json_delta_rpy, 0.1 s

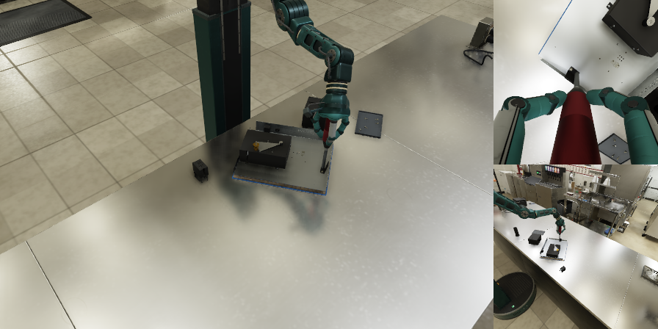R 635 -195 157, 1 0 -100, -66 75 -1, 28, tips 0 -22 152, 21 12 151, -19 11 152. Base. Camera 1154 -1002 932, -54 48 -69, 67 74 0

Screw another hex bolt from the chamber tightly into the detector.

{"arm": {"position": {"x": -0.8, "y": 0.7, "z": -0.9}, "grip": 0.09, "thumb": {"thumb_x": 0.0, "thumb_y": 0.0, "thumb_z": 1.0}}}
